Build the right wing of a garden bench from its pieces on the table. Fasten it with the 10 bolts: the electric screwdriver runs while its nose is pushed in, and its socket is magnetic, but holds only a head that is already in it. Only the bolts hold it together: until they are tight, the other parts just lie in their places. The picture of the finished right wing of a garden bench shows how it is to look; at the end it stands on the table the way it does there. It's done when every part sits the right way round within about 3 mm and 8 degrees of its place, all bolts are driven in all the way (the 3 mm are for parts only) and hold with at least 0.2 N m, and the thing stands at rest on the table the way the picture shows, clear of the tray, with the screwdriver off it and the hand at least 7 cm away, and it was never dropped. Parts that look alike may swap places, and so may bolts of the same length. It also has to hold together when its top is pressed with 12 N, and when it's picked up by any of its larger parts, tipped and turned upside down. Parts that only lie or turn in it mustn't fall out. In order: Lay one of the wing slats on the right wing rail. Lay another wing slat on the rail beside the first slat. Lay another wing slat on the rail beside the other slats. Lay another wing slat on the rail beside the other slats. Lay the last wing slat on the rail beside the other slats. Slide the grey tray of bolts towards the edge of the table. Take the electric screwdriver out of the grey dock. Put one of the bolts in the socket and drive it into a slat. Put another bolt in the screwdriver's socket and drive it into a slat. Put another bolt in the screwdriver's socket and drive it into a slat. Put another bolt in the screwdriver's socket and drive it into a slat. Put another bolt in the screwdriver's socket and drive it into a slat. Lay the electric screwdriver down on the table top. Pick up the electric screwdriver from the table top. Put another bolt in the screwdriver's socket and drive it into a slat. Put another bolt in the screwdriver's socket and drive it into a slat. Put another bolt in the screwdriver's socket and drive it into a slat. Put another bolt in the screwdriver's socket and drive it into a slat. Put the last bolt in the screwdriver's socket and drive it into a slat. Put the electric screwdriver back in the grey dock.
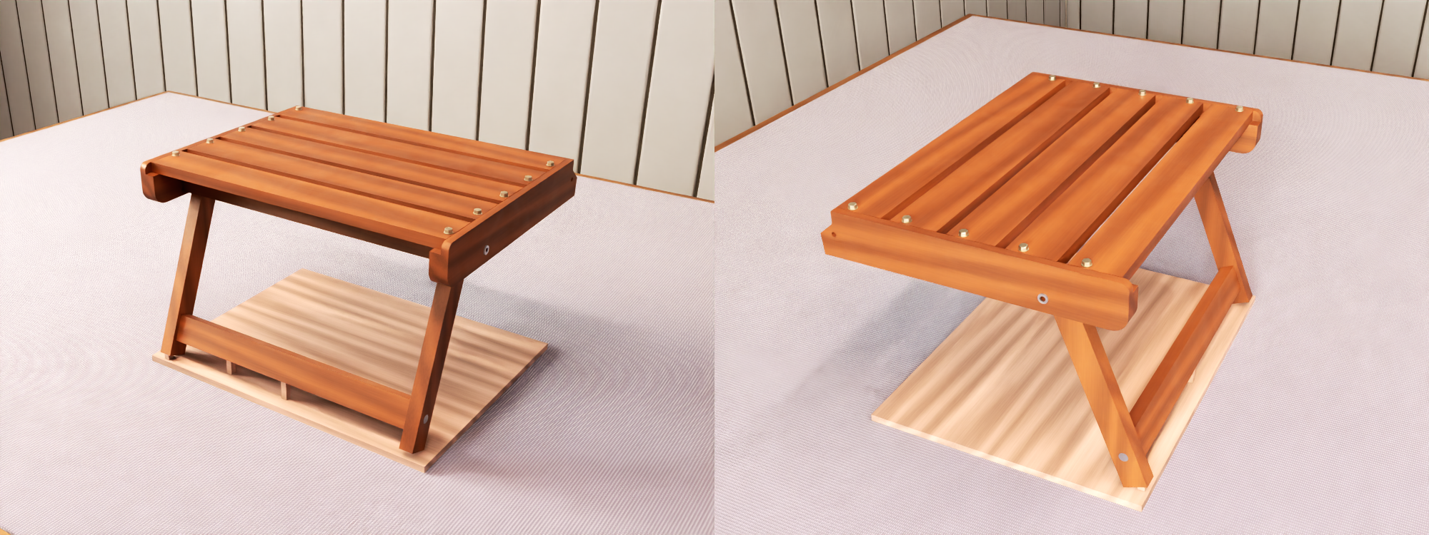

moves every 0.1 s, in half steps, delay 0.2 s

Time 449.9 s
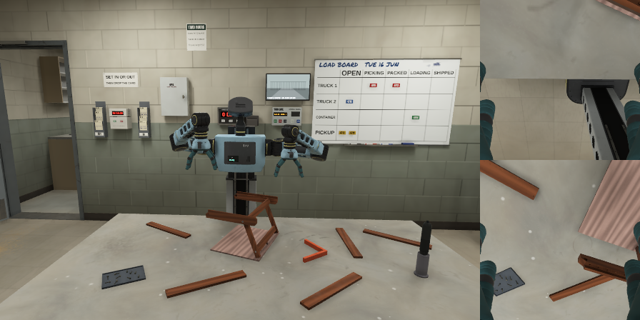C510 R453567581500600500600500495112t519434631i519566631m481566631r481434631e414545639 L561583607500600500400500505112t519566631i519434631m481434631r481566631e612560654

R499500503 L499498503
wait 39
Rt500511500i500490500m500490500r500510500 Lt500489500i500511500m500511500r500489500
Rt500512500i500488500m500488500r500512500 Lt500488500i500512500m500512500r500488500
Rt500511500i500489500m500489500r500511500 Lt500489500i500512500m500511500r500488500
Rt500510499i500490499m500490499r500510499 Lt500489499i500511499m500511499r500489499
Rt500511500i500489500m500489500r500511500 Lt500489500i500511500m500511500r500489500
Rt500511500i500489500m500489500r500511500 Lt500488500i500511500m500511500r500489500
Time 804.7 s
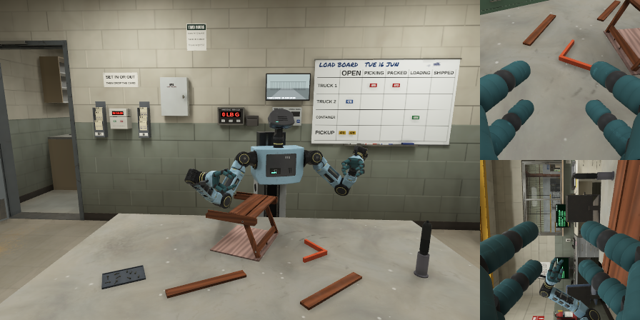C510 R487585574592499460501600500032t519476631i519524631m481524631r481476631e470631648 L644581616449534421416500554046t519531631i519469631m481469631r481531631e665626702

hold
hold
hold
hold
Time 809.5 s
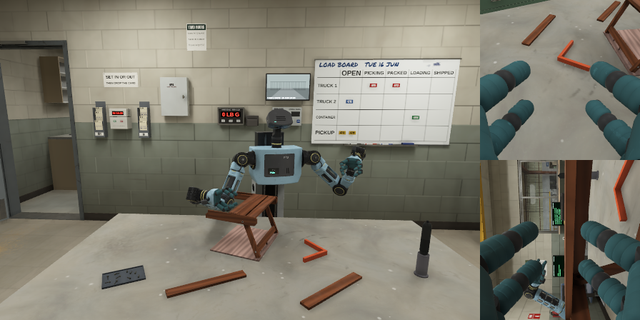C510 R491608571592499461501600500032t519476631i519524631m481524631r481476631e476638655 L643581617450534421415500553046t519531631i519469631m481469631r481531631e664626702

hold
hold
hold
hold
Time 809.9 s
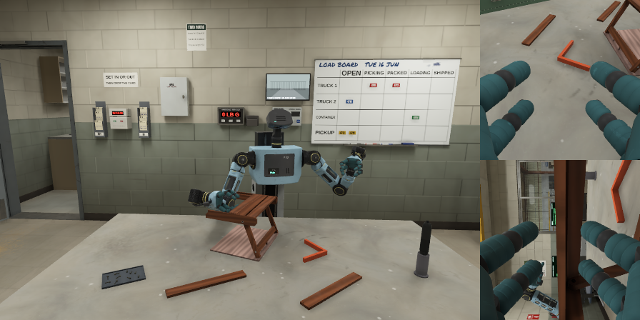C510 R493609570592500461500600500032t519476631i519524631m481524631r481476631e477638655 L643581617450534421415500553046t519531631i519469631m481469631r481531631e664626702

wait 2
R501498502
R503498501
R508498499
R516498496
R522498491
R526498489
R528498488
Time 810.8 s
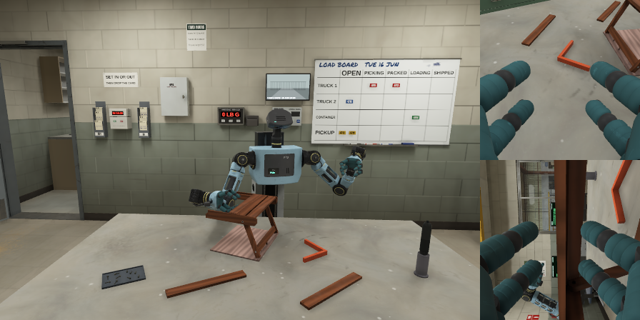C510 R494609570592500461500600500032t519476631i519524631m481524631r481476631e477638655 L643581617450534421415500553046t519531631i519469631m481469631r481531631e664626702

R528498490
R528498490
R523500493
R518500492
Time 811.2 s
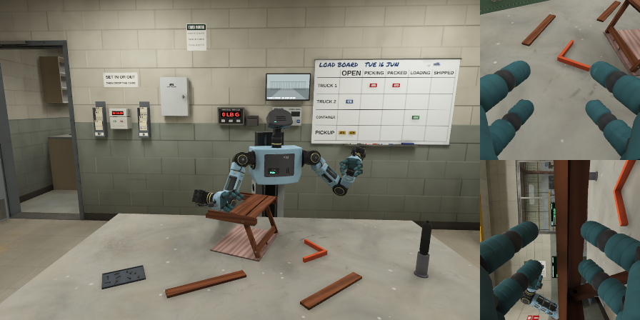C510 R499609567592500461500600500032t519476631i519524631m481524631r481476631e479638653 L643581617450534421415500553046t519531631i519469631m481469631r481531631e664626702

hold
hold
R501498502
Rt500504500i500497500m500496500r500504500
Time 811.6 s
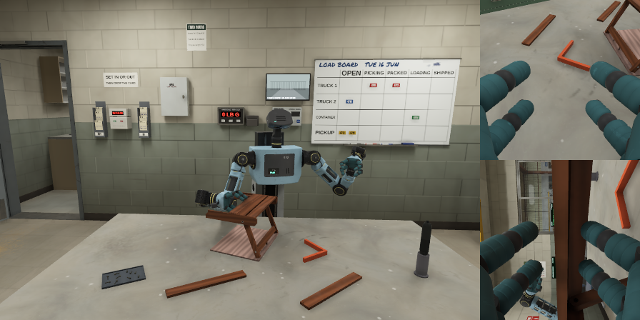C510 R502609566592500461500600500032t519476631i519524631m481524631r481476631e480638653 L643581617450534421415500553046t519531631i519469631m481469631r481531631e664626702

Rt500505500i500495500m500495500r500505500
Rt500505500m500495500r500505500
Rt500505500i500495500m500495500r500505500
Rt500505500i500495500m500495500r500505500
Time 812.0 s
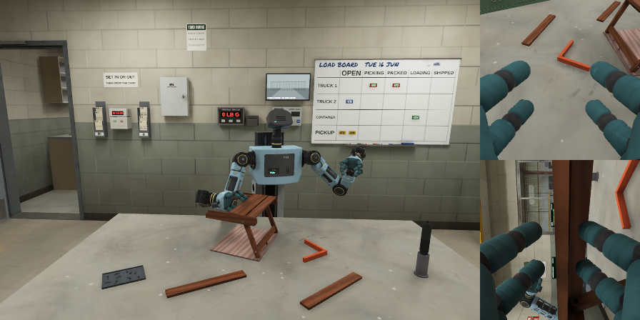C510 R502609566592500461500600500024t519480631i519521631m481520631r481480631e480638653 L643581617450534421415500553046t519531631i519469631m481469631r481531631e664626702

Rt500505500i500495500m500495500r500505500
Rt500505500i500495500m500495500r500505500
Rt500505500i500495500m500495500r500505500
Rt500505500i500495500m500495500r500505500
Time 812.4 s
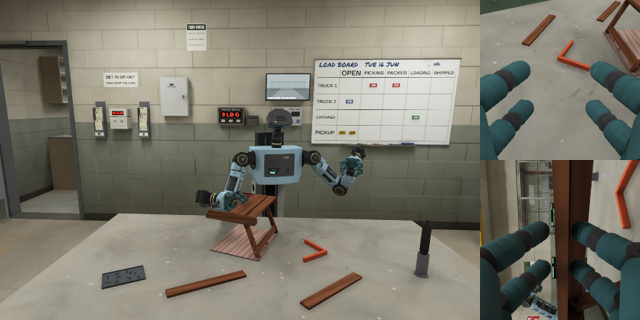C510 R502609566592500461500600500013t519486631i519515631m481515631r481485631e480638653 L643581617450534421415500553046t519531631i519469631m481469631r481531631e664626702

Rt500505500i500495500m500495500r500505500
Rt500505500i500495500m500495500r500505500
Rt500505500i500497500m500499500r500505500
Rt500505500i500501500r500506500
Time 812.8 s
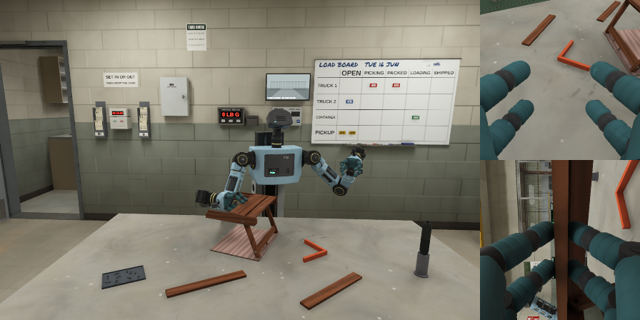C510 R502609566592500461500600500004t519491631i519511631m481511632r481490631e480638653 L643581617450534421415500553046t519531631i519469631m481469631r481531631e664626702

Rt500505498i500492497m500491497r500508497
Rt500510495i500484493m500483493r500514493
Rt500513493i500477489m500476489r500520489
Rt500514493
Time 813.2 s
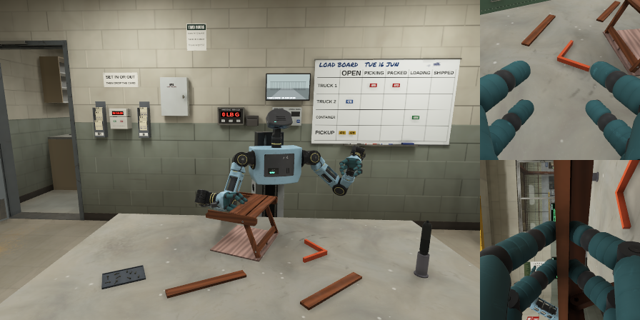C510 R502608566592500461500600500001t519493632i519510631m481510632r481493632e480638653 L643581617450534421415500553046t519531631i519469631m481469631r481531631e664626702

Rm500480490
Rr500520489
hold
hold
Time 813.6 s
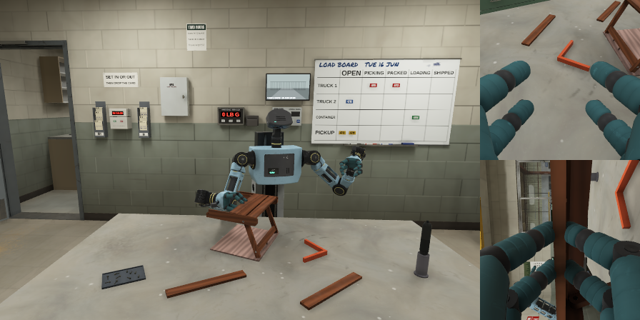C510 R502608566592500461500600500000t519493631i519507630m481507631r481493631e480638653 L643581617450534421415500553046t519531631i519469631m481469631r481531631e664626702

R506498500
hold
R506496500m500480489
R504496500
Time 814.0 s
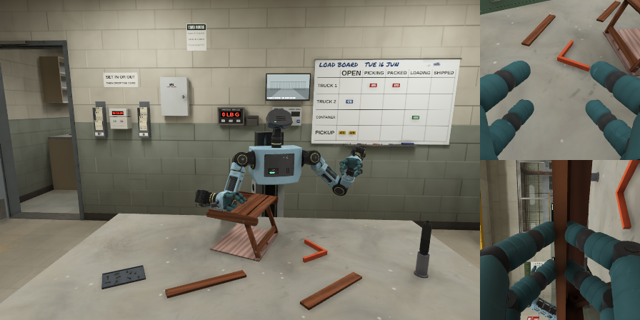C510 R502608566592500461500600500000t519493631i519507631m481507631r481493631e480638653 L643581617450534421415500553046t519531631i519469631m481469631r481531631e664626702

R503494501
R501494502
R499496503
R495498504
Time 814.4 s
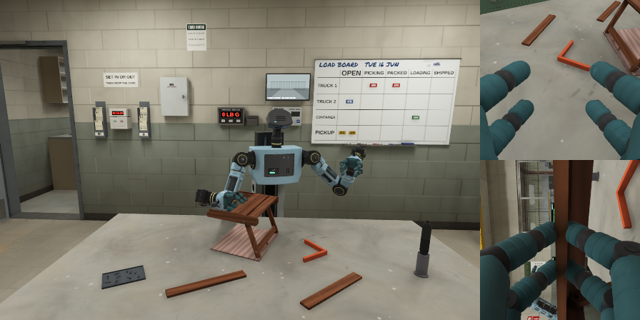C510 R502608566592500461500600500000t519494630i519508631m481508631r481494630e480638653 L643581617450534421415500553046t519531631i519469631m481469631r481531631e664626702

R495498504
R495498504
R495498504
R497500503
